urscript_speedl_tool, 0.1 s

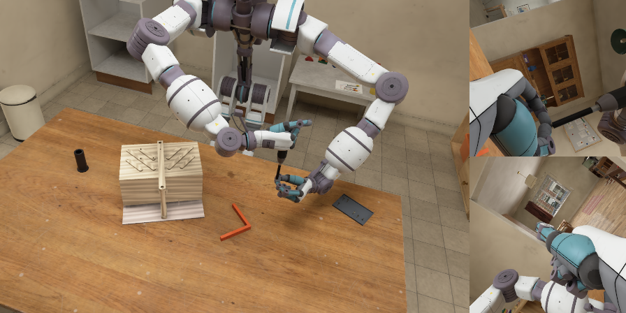R 273 712 1005, 66 -1 75, 75 -1 -66, 0, tips 84 118 98, 32 46 78, 7 44 70. L 221 924 940, -95 -30 4, 3 3 100, 0, tips 24 -50 133, 28 -65 136, 9 -55 82. Base. Camera 1150, 6 65 75, 100 -8 0

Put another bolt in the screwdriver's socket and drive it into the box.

speedl(in_tool([-0.004, -0.001, 0.003, 0.00, 0.00, 0.00]), a=5) # right
rq_move(255) # right
set_thumb([0.000, 0.000, 0.000]) # right
set_index([0.000, 0.000, 0.000]) # right
set_middle([0.000, 0.000, 0.000]) # right
speedl(in_tool([0.004, 0.006, -0.005, 0.07, -0.32, -0.25]), a=5) # left
rq_move(255) # left
set_thumb([0.000, 0.000, 0.000]) # left
set_index([0.000, 0.000, 0.000]) # left
set_middle([0.000, 0.000, 0.000]) # left
set_base([0.000, 0.000, 0.00])
